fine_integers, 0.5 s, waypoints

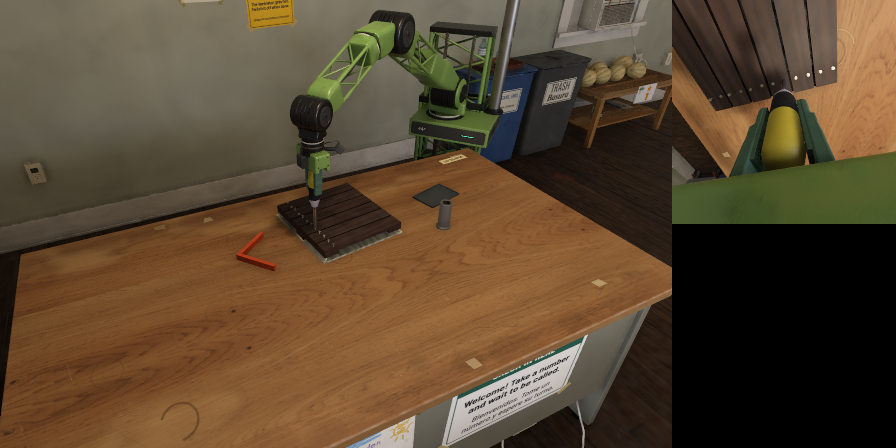R 1093 -121 178, 0 -1 -100, 51 86 0, 33. Base. Camera 2145 478 876, -74 -37 -56, -44 90 -1
109261,-12077,17814,8337,30230,-62,3306,0,0,0

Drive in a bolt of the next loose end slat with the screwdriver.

109234,-12118,17186,8344,30250,-89,27,-1,0,0
